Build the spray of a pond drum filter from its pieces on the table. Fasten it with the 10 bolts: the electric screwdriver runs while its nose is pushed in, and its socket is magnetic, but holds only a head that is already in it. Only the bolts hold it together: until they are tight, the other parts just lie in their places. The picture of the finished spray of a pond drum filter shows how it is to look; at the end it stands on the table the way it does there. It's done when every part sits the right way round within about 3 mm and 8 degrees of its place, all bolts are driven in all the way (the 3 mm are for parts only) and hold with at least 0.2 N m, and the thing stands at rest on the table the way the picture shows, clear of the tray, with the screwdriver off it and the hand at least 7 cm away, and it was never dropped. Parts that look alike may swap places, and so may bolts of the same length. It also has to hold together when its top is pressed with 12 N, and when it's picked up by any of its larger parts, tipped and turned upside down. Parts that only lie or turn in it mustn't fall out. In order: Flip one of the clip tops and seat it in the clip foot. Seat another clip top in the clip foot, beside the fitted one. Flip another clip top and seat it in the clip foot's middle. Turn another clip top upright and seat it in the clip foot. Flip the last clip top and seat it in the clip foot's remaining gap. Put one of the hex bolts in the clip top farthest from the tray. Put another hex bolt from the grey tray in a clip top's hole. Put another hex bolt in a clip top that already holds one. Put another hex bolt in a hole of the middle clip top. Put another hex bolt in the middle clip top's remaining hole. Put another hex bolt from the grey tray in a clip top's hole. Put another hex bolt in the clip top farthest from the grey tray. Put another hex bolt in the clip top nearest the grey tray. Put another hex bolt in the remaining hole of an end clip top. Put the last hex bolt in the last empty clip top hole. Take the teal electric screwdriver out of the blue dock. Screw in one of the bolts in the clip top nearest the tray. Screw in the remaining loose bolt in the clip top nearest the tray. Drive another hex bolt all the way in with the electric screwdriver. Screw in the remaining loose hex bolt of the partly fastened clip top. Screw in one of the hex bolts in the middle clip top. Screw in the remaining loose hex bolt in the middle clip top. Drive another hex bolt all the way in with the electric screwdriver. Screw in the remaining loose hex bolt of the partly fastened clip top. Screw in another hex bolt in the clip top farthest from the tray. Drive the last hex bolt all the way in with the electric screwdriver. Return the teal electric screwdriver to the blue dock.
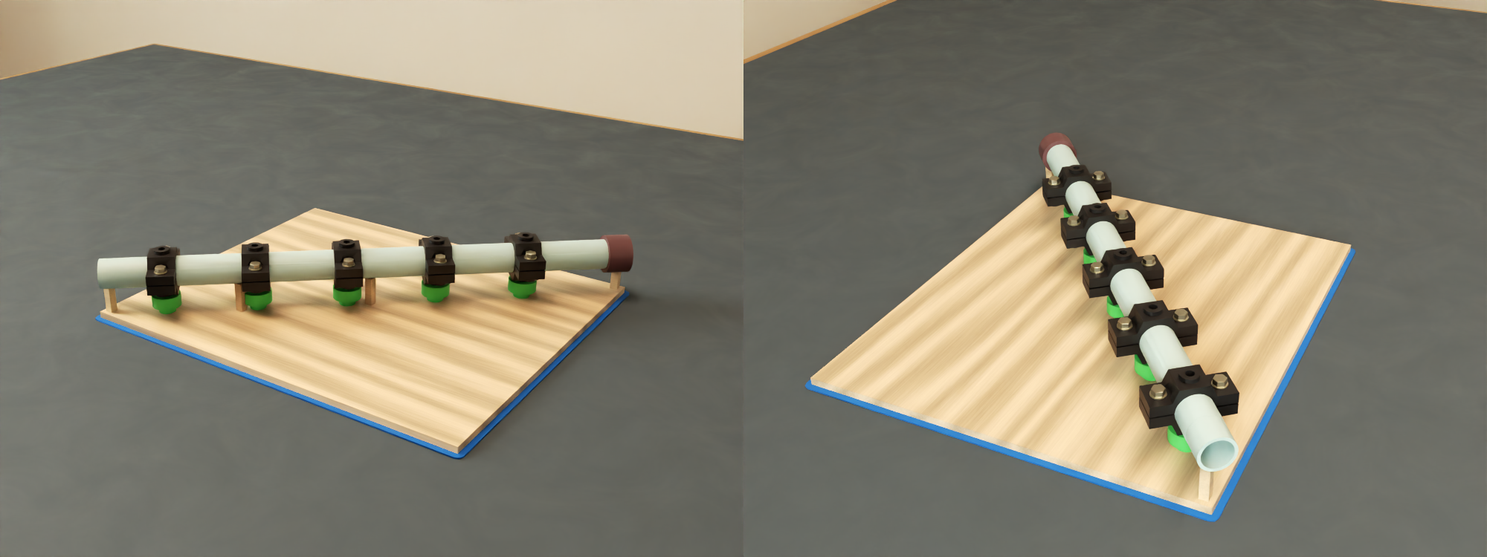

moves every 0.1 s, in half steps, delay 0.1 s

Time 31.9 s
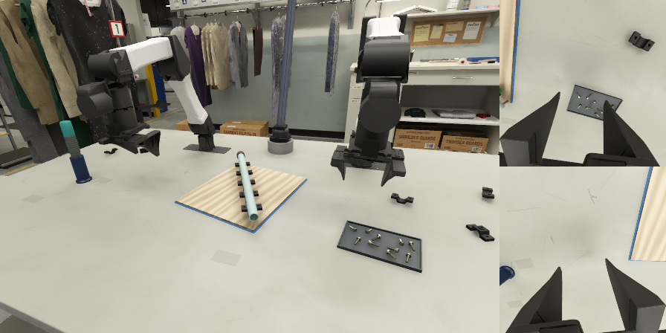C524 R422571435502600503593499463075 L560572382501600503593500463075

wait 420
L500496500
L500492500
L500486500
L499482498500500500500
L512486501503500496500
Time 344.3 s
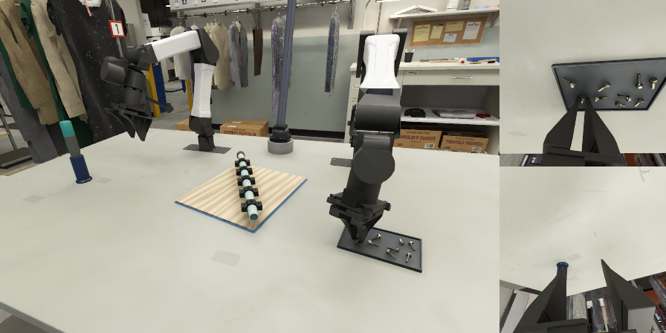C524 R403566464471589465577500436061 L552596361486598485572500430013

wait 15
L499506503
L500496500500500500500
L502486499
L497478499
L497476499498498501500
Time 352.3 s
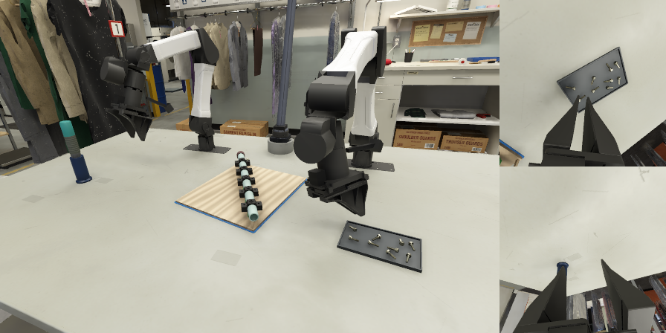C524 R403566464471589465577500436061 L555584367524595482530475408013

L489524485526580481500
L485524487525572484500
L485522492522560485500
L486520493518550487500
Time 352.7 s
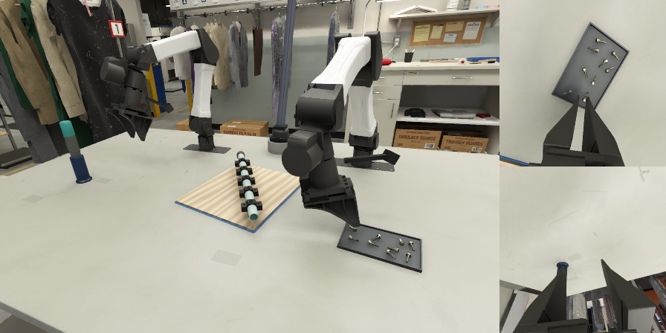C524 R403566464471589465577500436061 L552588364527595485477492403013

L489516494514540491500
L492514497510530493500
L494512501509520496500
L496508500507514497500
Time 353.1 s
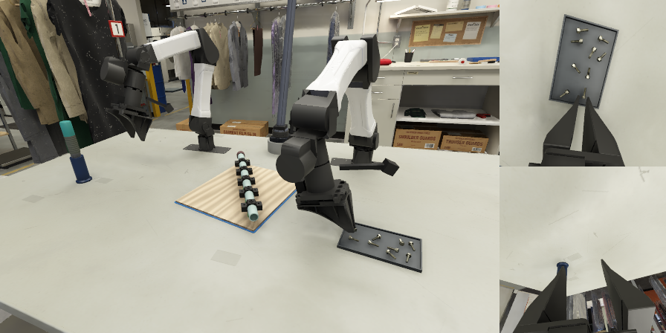C524 R403566464471589465577500436061 L550590363528595486453501412013

L497506499
L496504500502506499500
hold
hold
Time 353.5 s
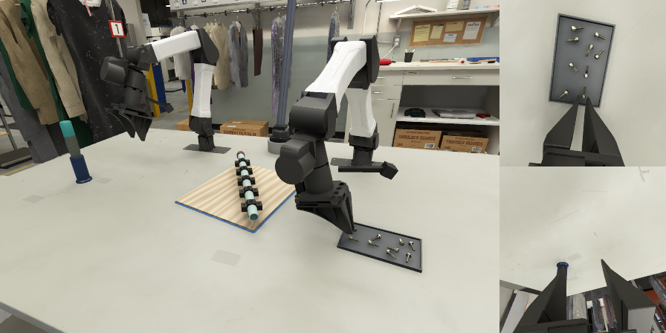C524 R403566464471589465577500436061 L550591363528595487448504414013

L500504500
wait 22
L502506499500496500500
L506512495499486498500
L504518494499486498500
L503522496500490500500
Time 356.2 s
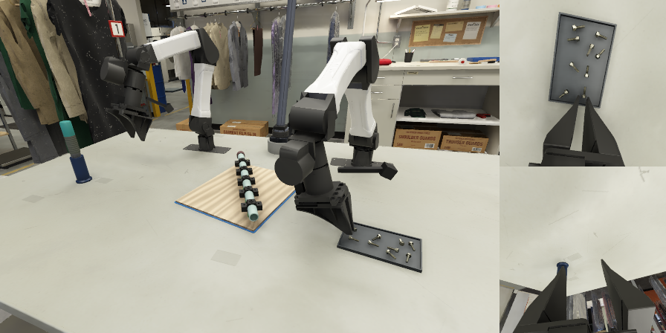C524 R403566464471589465577500436061 L550591363529595488452504412013

L502520499
L502516499
L502512499500500500500
L503510501
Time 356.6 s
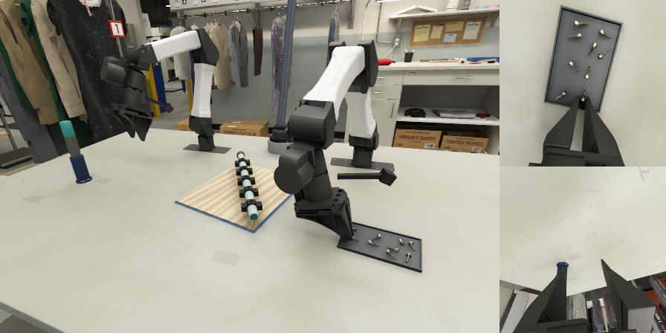C524 R403566464471589465577500436061 L550594362529595489455503411013

L504510500502498499487
hold
hold
hold
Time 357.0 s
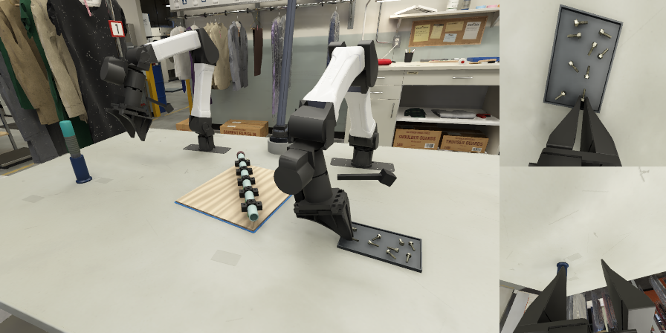C524 R403566464471589465577500436061 L550594362529595488455503411008

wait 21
L503510501502500499500
hold
hold
hold
hold
hold
hold
hold
hold
hold
hold
hold
hold
hold
hold
hold
hold
hold
hold
hold
L503504501
L500492500500500500500
L500482500
L501476497
L493474499495498504500
L482472504492496511500
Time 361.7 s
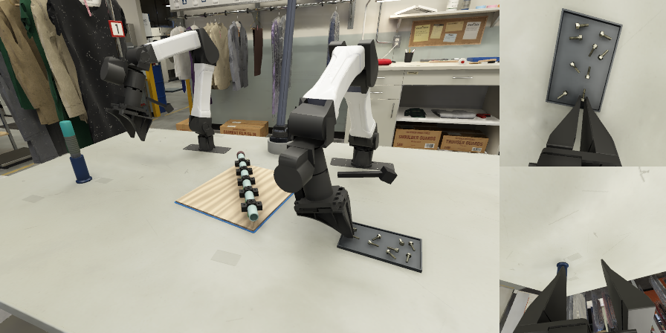C524 R403566464471589465577500436061 L550592363530595489455504411008

L467470513490492520500
L449472524485488529500
L434476533481484540500
L423476543481482549500
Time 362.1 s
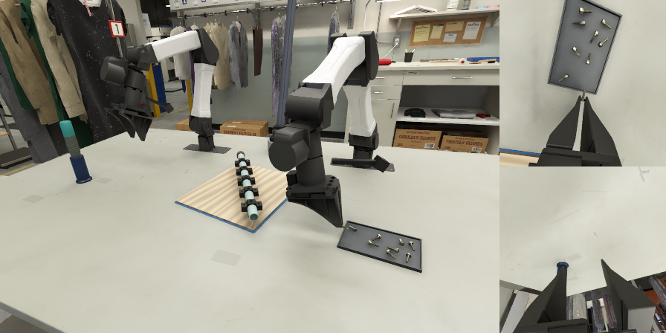C524 R403566464471589465577500436061 L543588366516597482461490408008

L417470550484482556500
L415464555488484559500
L416462561490484560500
L420464569495486560500
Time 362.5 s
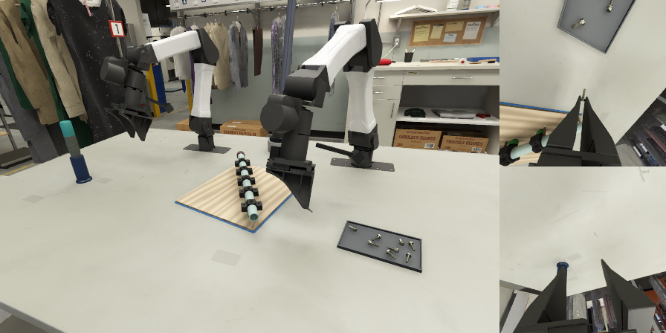C524 R403566464471589465577500436061 L526582375482594472480469407008

L426468577501490559500
L428474587509494557500
L432482596516496557500
L438488602521500554500
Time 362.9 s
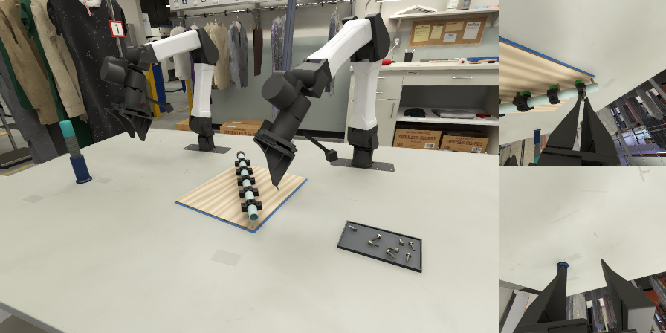C524 R403566464471589465577500436061 L511577391448580472500467406008

L448492606525502548500
L454492610529506544500
L465492609530508541500
L476494604528510536500
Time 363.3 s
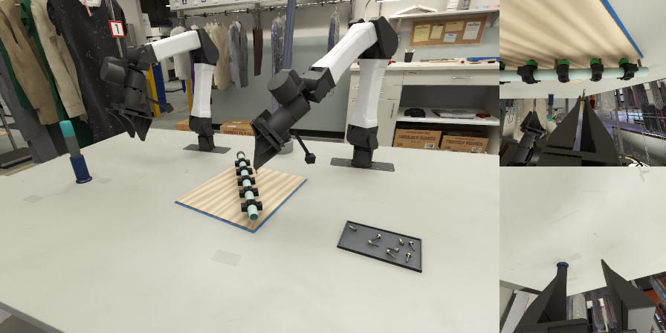C524 R403566464471589465577500436061 L500575412423563486506486401008

L487500590524510528500
L492506577521508521500
L496516557516506515500
L497524537
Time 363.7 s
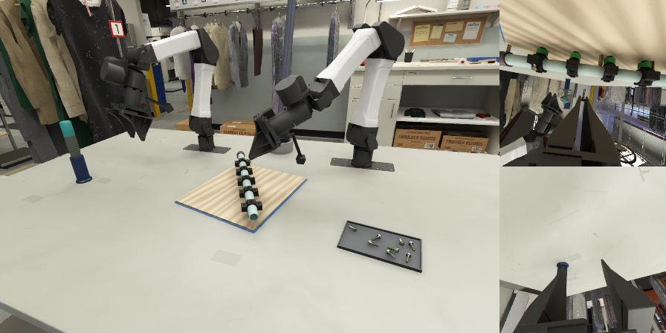C524 R403566464471589465577500436061 L497576428413549500502503400008

L498526519504500503500
L498522510
L501516506
L503512505
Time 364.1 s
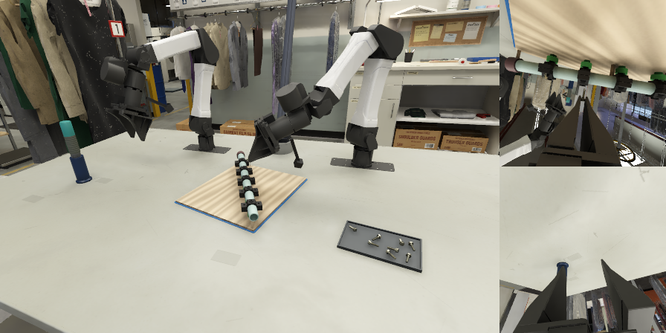C524 R403566464471589465577500436061 L497580432412547501501505400008

L502510504
hold
hold
hold
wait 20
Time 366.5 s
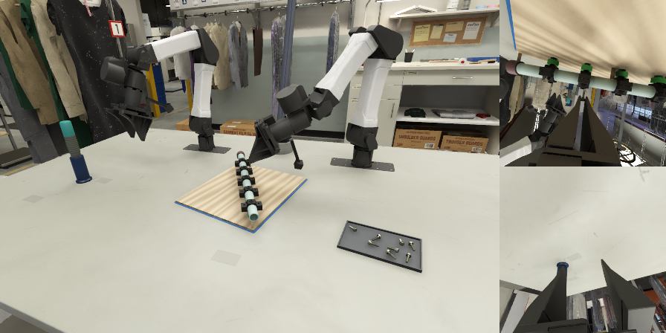C524 R403566464471589465577500436061 L497581432412547502501505400008

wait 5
L501506502
L500508504
L500510504
L500510504
L500510504
L500510504
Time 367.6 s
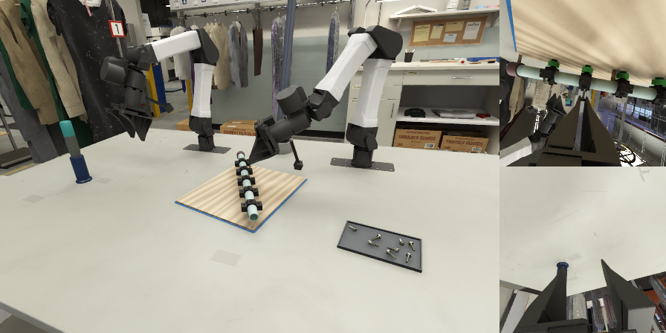C524 R403566464471589465577500436061 L497582433412547502501505400008

L501510502
hold
L501508502
L501508502
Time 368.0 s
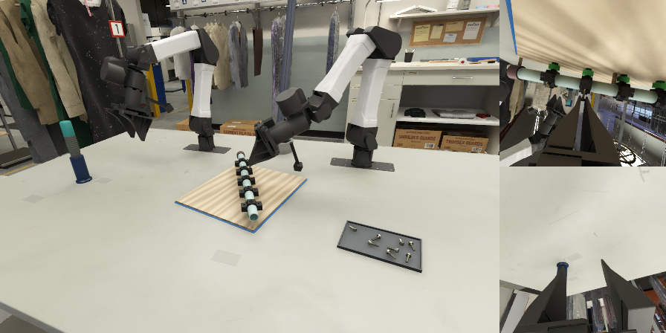C524 R403566464471589465577500436061 L497583433412547502501505400008

L502510499
L501510502
L502510504
hold
